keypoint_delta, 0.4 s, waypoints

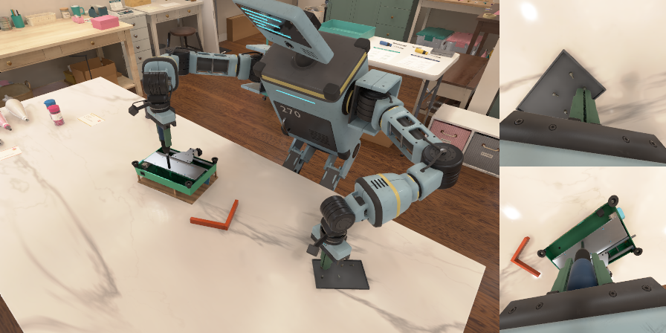R -291 623 972, -1 100 -2, -64 0 77, 34. L 227 812 600, 0 100 0, -49 0 87, 2. Base. Camera 827, 0 60 80, 100 -1 0

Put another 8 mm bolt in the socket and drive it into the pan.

R498503500480500526524500474 L500501500502500496498500504 B500500500
